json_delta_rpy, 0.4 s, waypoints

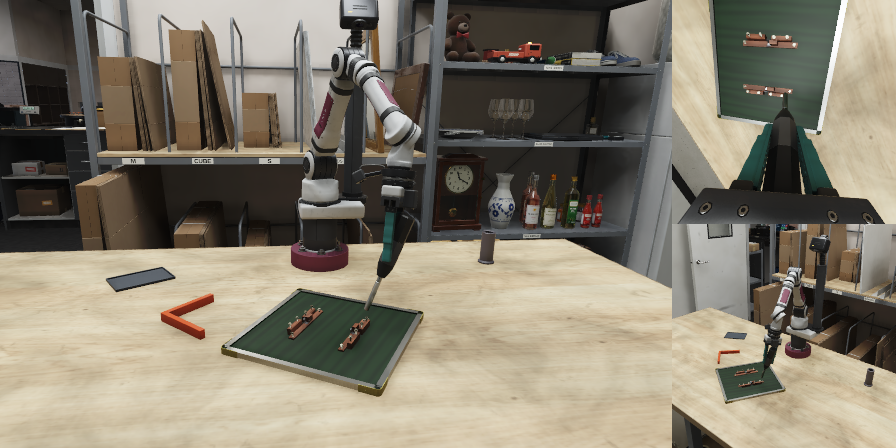R 415 102 920, 16 -10 -98, -84 50 -19, 32. Camera 1264 -126 1212, -96 13 -25, 13 99 2

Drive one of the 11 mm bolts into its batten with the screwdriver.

{"arm": {"position": {"x": 29.5, "y": -42.2, "z": 18.4}, "rotation": {"roll": 15.6, "pitch": 0.4, "yaw": 0.2}, "grip": 0.02}}
